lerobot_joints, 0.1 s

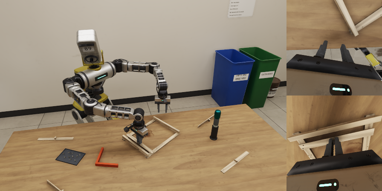R joints 84 13 -90 48 -93 86 130, 583 -123 29, -3 0 -100, -100 9 3, 7. L joints 86 39 -90 82 -92 87 -12, 517 209 57, 0 0 -100, -82 -57 0, 43. Torso joints 307. Base. Camera 1277 -830 931, -58 64 -50, 75 66 -4
{"right_j1.pos": 83.5, "right_j2.pos": 12.9, "right_j3.pos": -90.4, "right_j4.pos": 47.6, "right_j5.pos": -92.6, "right_j6.pos": 85.8, "right_j7.pos": 130.0, "right_grip.pos": 6, "left_j1.pos": 85.9, "left_j2.pos": 38.6, "left_j3.pos": -90.4, "left_j4.pos": 81.8, "left_j5.pos": -92.4, "left_j6.pos": 87.0, "left_j7.pos": -12.0, "left_grip.pos": 39, "t1.pos": 307.3, "forward.pos": 0.0, "left.pos": 0.0, "turn_left.pos": 0.0}

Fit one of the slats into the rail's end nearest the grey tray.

{"right_j1.pos": 83.4, "right_j2.pos": 12.6, "right_j3.pos": -90.4, "right_j4.pos": 46.9, "right_j5.pos": -92.4, "right_j6.pos": 85.8, "right_j7.pos": 129.4, "right_grip.pos": 0, "left_j1.pos": 85.9, "left_j2.pos": 38.6, "left_j3.pos": -90.4, "left_j4.pos": 81.8, "left_j5.pos": -92.4, "left_j6.pos": 87.0, "left_j7.pos": -12.1, "left_grip.pos": 39, "t1.pos": 307.3, "forward.pos": 0.0, "left.pos": 0.0, "turn_left.pos": 0.0}
